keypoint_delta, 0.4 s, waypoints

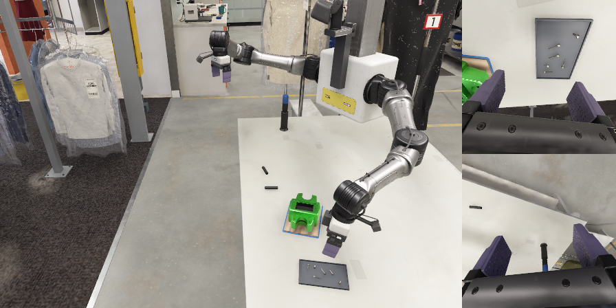R -61 513 1611, 0 100 0, -50 0 86, 94. L 283 769 782, -19 98 4, -35 -2 -94, 94. Base. Camera 878, -1 50 86, 100 3 0

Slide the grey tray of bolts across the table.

R500500500 L507510489517503493480497503 B500500500
